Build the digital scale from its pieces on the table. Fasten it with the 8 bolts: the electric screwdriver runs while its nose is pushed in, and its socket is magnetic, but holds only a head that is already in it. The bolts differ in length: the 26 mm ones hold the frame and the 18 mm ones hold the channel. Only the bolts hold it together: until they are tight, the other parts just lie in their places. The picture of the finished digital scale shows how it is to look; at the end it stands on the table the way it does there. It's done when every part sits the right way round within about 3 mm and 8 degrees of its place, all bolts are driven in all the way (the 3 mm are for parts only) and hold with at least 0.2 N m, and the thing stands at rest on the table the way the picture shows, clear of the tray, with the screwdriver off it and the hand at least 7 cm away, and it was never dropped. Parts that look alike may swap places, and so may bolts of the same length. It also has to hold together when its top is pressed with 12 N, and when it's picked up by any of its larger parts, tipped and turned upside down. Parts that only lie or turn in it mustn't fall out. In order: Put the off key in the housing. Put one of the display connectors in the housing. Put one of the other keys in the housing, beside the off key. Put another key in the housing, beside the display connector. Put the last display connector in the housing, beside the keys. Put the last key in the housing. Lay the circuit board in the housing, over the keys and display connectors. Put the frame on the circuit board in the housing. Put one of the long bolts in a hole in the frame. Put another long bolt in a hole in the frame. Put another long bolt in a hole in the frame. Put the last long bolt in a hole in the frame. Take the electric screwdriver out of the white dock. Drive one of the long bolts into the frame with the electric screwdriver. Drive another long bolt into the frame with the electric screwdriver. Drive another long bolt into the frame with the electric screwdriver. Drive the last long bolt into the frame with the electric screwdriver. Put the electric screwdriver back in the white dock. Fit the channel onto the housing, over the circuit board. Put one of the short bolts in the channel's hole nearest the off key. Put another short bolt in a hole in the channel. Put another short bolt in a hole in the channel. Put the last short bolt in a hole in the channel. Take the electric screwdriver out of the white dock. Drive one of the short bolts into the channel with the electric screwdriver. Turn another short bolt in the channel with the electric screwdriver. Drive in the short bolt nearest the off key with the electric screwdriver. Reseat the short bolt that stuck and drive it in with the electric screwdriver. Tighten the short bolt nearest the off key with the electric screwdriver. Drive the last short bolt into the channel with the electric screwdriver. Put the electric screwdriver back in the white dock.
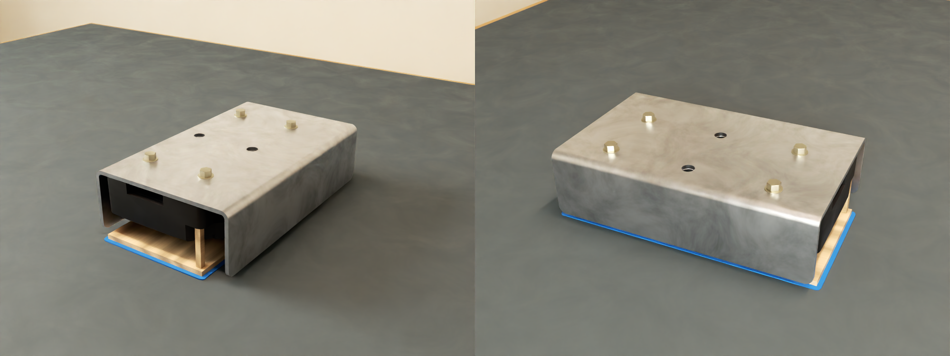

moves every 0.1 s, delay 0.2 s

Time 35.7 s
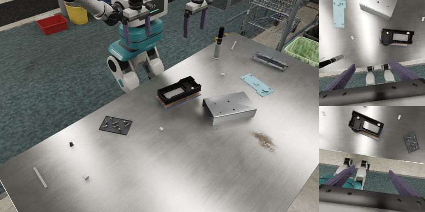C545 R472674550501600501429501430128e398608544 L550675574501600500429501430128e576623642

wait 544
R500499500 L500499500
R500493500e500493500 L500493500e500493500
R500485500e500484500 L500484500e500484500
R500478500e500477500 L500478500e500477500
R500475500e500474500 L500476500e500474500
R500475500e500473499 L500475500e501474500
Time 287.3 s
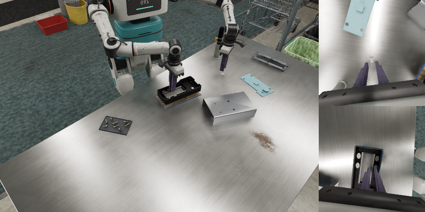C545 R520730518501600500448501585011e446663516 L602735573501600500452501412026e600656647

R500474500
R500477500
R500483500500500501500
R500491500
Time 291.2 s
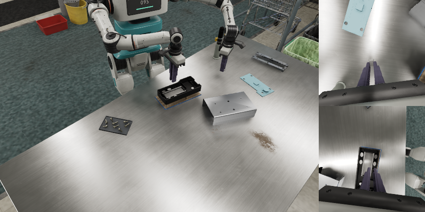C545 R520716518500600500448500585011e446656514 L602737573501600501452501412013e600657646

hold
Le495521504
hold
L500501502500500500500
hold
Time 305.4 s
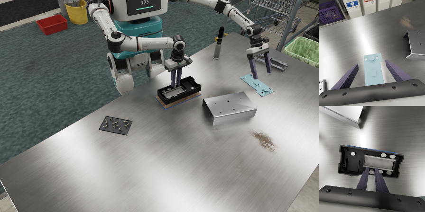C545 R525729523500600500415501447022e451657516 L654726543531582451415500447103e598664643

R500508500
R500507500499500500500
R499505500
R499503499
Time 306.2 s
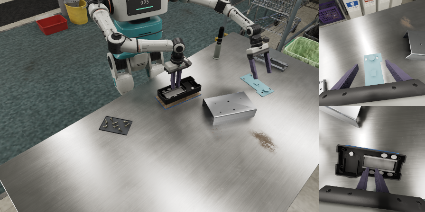C545 R525733523500600500415500447022e451659517 L654726543531582451415500447103e598664643

hold
R501500499500500500515
R500500499500500500506
R500500500
hold
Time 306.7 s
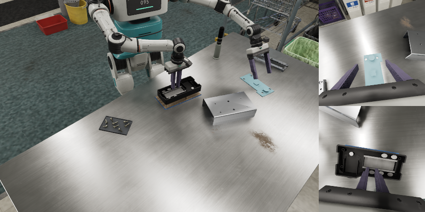C545 R525733523500600500415500447032e451659517 L654726543531582451415500447103e598664643

hold
R500497500
R500492500
R500484500
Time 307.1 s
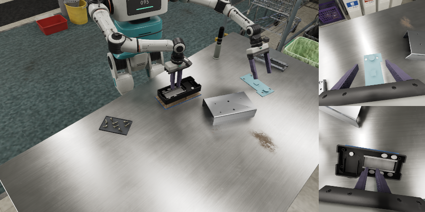C545 R525732523500600500415500447028e451659517 L654726543531582451415500447103e598664643

R500477500
R499473500
R499474501
R500480500
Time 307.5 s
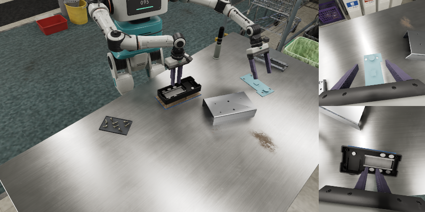C545 R525723523500600500415500447028e450654516 L654726543531582451415500447103e598664643

R500486500
R500493500
hold
hold
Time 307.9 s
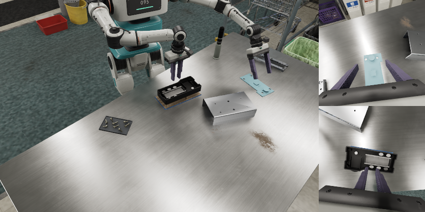C545 R525716523500600500415500447028e450651515 L654726543531582451415500447103e598664643

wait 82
R500500499500500500481
R499501494
R499502487500500500479
R499504480
R499506475
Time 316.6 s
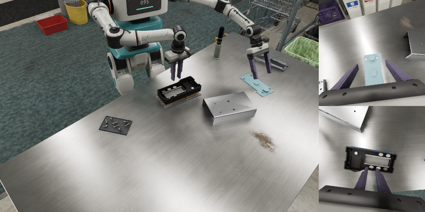C545 R525717521500600500415500447028e450651515 L654726543531582451415500447103e598664643

R499506473
R499506475500501500500
R500504481
R500503488
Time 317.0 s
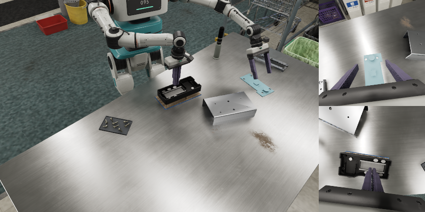C545 R524719510500600500415500447003e450651515 L654726543531582451415500447103e598664643

R500501495
hold
hold
hold
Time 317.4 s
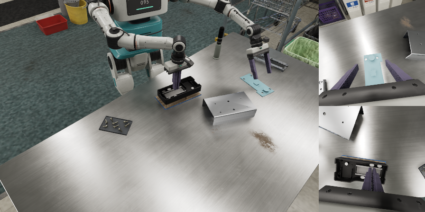C545 R524720506500600500415500448003e450651515 L654726543531582451415500447103e598664643

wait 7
R501503500
R501509499
R501517499
R500523499
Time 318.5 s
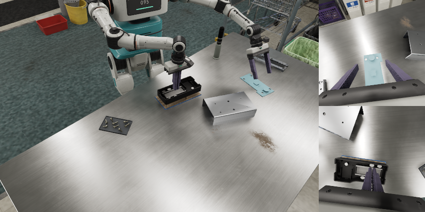C545 R524722505500600500415500448003e450652515 L654726543531582451415500447103e598664643

R500523500
R500517500
R500509500500500499500
R500505500
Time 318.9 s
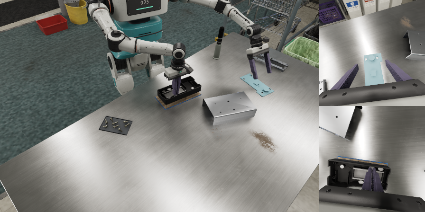C545 R524731505500600500415500448003e451656516 L654726543531582451415500447103e598664643

R500504500
R500504500
R500503500
R500503500
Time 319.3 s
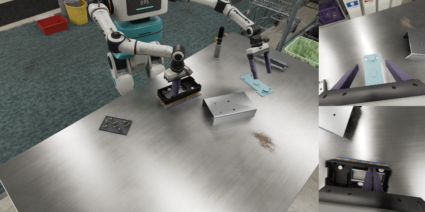C545 R524732505501600500415501448004e450657516 L654726543531582451415500447103e598664643

hold
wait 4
Re501495500
R500502500
R500499500
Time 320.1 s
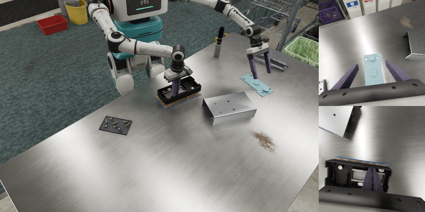C545 R524732505501600500415501448004e451656516 L654726544531581451415500447103e598663642

R500493500
R501483500
R500476500
R500472500
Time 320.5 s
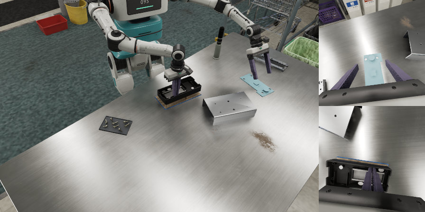C545 R525729505501600500415501448003e450654516 L654726543531582451415500447103e598663642

R500473501
R500479501
R499487500
R500494500
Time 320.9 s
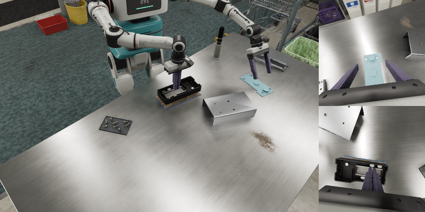C545 R524718506501600500415501448003e450648515 L654726543531582451415500447103e598663642

hold
R500500500
hold
hold
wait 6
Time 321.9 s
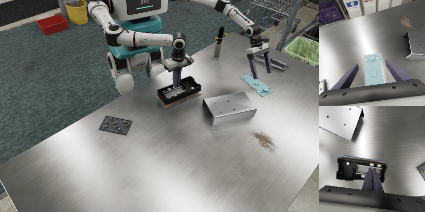C545 R524716505501600500415501448003e450648515 L654726543531582451415500447103e598663642

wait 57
L500502500
L501507500
L501511499
L500512499
L500512500
L500511501
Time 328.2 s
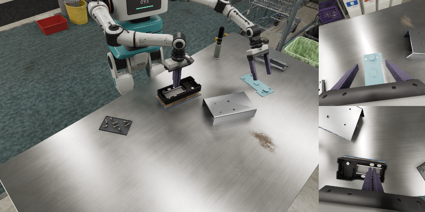C545 R524716505501600500415501448003e450648515 L654729543531582451415500447103e598665641

L500509501
hold
hold
hold
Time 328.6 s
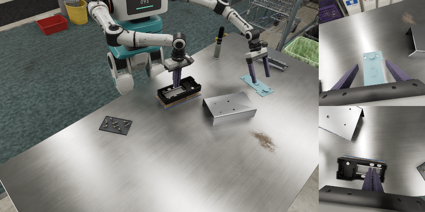C545 R524716505501600500415501448003e450648515 L654733543531582451415500447103e597666641

hold
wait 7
L500503500
L501507500
L501514499
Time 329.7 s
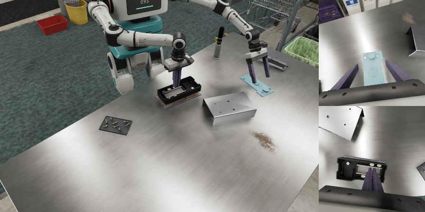C545 R524716505501600500415501448003e450648515 L655734543531581451415500447103e597666641

L500519500
L500519500
L500516501
L500510500
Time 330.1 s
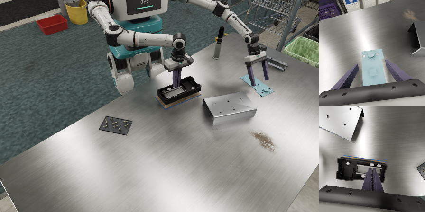C545 R524716505501600500415501448003e450648515 L655741543531582451415500447103e596669639

L500505500501500500474
L500503500
L500501500
hold
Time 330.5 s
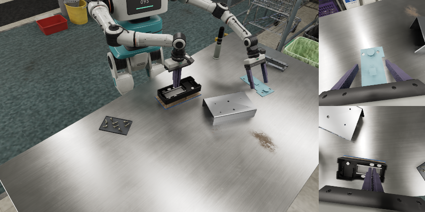C545 R524716505501600500415501448003e450648515 L655744543530582452415500447102e596670638

hold
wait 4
L500496500
L500491500
L500483500
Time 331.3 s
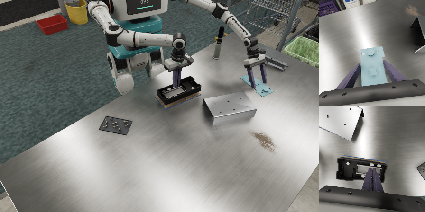C545 R524716505501600500415501448003e450648515 L655744543530582452415500447086e596670638

L500476500
L500477500
L500484500
L500491500
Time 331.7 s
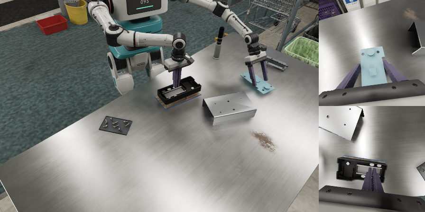C545 R524716505501600500415501448003e450648515 L655736543531582452415501447086e597667640

hold
hold
hold
Le491523499
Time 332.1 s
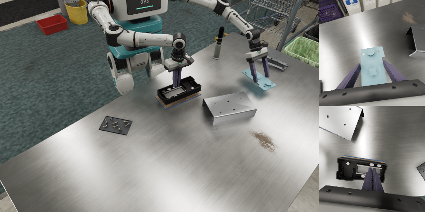C545 R524716505501600500415501448003e450648515 L655733543531582452415500447086e597666641

hold
hold
hold
hold
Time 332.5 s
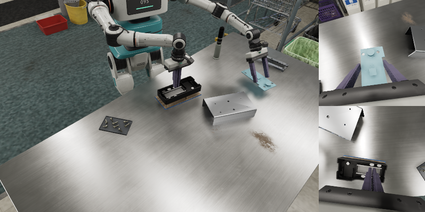C545 R524716505501600500415501448003e450648515 L655733544530582452415500447086e595672640

hold
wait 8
R500500500500500500506
R501499500501503500500 L496498499499499502500
R502498501502507498512 L489497497498498505500
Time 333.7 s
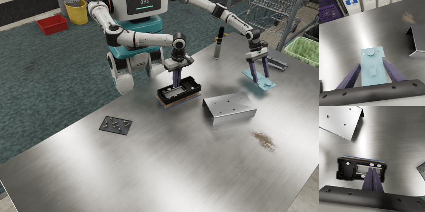C545 R524716505501600500415501448003e450648515 L655733543531582452415500447086e595672640

R503497501503513496500 L480494493497495510500
R504495502504520494506 L470491489495492516500
R505493503506527493500 L459487486494490522500
R506491503509533492507 L452484484494489526500
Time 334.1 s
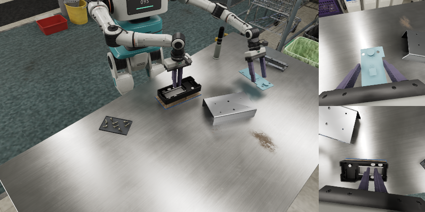C545 R526715506507600504406508466021e447648514 L646730540522583449421485441086e595672640

R507490503511535492500 L449481483495488529500
R507489503512536492506 L449480484496488530500
R507489503514536493500 L449480484498489530500
R507489503515535494506 L448480484499489530500e498503490
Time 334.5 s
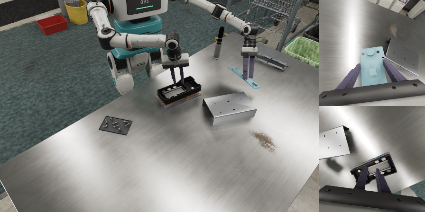C545 R529711508523597511404520520034e440651511 L624722533497583444447451431086e595673639

R508488503517534494500 L448480484501489530500
R508488504518533495507 L447480485503489530500
R507489503520533496500 L446480485505490530500
R507489503521532497506 L446479486507491529500
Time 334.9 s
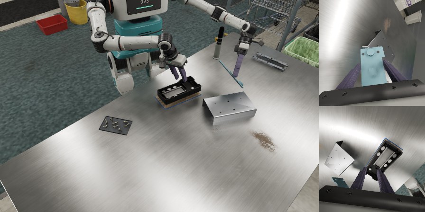C545 R532705509539590519430515570048e433654510 L601714526470576442487436424086e593675634

R507488503522531497500 L447479485508492529500
R507488503524530497506 L448479484509492529500
R507488503525529498500 L452481485510493527500
R506488503526528499507 L458483487510495524500e494505483
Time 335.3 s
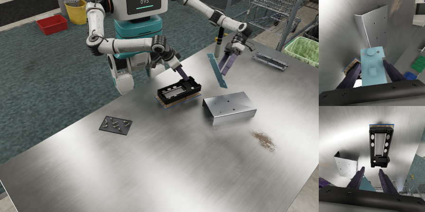C545 R536700511554580526471488595060e427658509 L577704519446564445524449418086e590679626

R506488504527527500500 L468487491507497518500
R506488503529526500506 L479491494505498512500
R507487503530524500500 L489495497503499507500
R506488503531523501506
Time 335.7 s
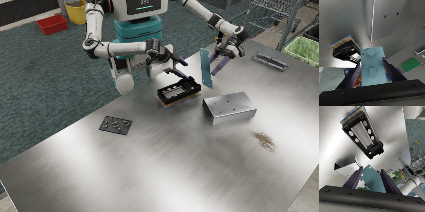C545 R539694512566568532511449585073e423663510 L562698515433553448541468415086e588681620

R506487503531522502500
R506487504532520502506
R506487503534518502500
R505487502534517503507
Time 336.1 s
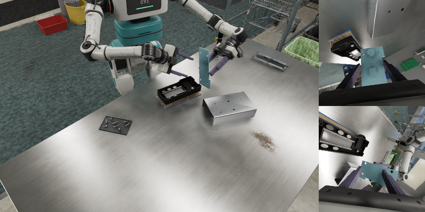C545 R541688514576553537536418544085e419667511 L561698514432552449542470414086e588681619

R505487502534516503500
R506486502535514503506
R506487502536512504500
R506486503537511504506
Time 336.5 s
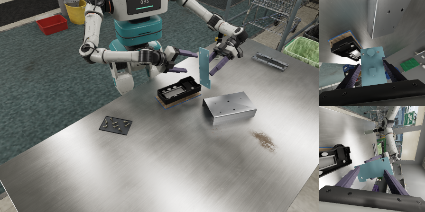C545 R544682514584536541544411486098e417671512 L561698514432552449542470414086e588681619

R505486503537509504500
R504486502537507504500
R506488503534506504500 L500499500
R509490504529504503500
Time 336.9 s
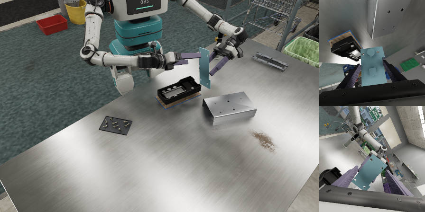C545 R546676515588517544544438435104e417675514 L562698514432552449542470414086e588681619

R511493506522502502500
R512495506515501502500
R511498505508501501500
R509499504
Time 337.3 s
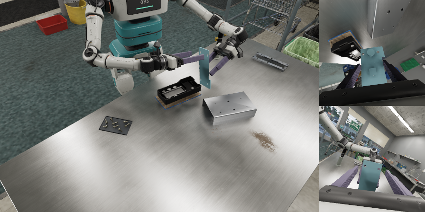C545 R551673517590505544543467416104e420678516 L562698514432552449542470414086e588681619

R506500502500500500500
hold
hold
hold
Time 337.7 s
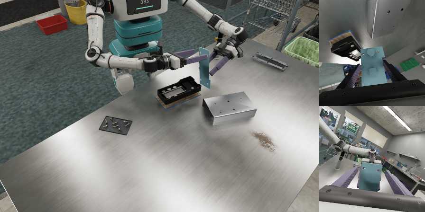C545 R553673518590504544543469415104e423678516 L562698514432552449542470414086e588681619

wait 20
R501500501
R504501503
R507502505
R510501505
R511501505
